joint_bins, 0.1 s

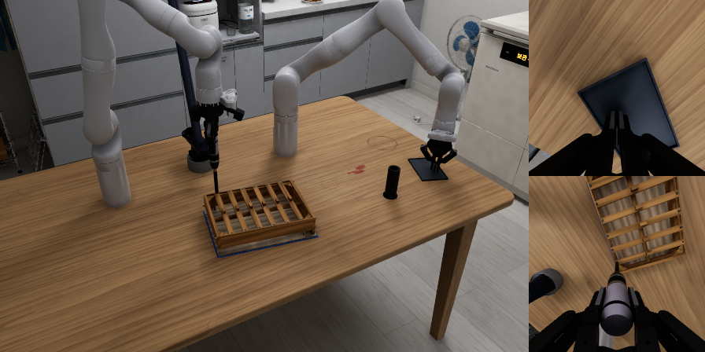R joints 64 10 18 106 -4 65 14, 288 -59 252, -1 0 -100, 86 -50 -1, 31. L joints -51 52 -12 82 13 48 85, 455 724 28, 0 0 -100, -76 -65 0, 2. Camera 1466 -515 955, -74 39 -55, 48 88 -1

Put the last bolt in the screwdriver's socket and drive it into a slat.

128 128 128 128 128 128 128 64 128 128 128 128 128 128 128 0
